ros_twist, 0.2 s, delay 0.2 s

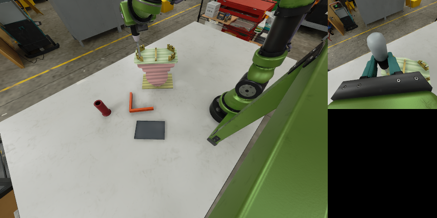R 458 184 1108, 82 -29 -50, -34 -94 0, 32. Camera 28 452 1291, 36 -36 -86, -71 -71 0

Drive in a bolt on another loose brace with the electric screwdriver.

twist: {linear: {x: 0.000, y: 0.000, z: 0.000}, angular: {x: 0.00, y: 0.00, z: 0.00}}
gripper: {position: 0.022}
